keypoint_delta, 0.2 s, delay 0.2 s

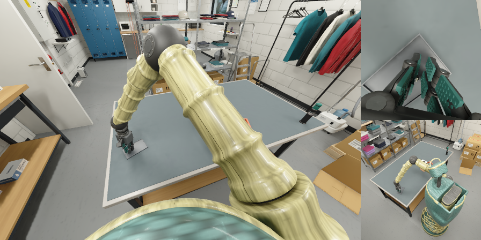R -337 677 460, -3 100 -8, -95 0 31, 13. Base. Head -10 42. Camera 700, 0 67 74, 100 0 0

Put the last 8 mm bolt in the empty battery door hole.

R500500500494500502506500498 B500500500 E498500
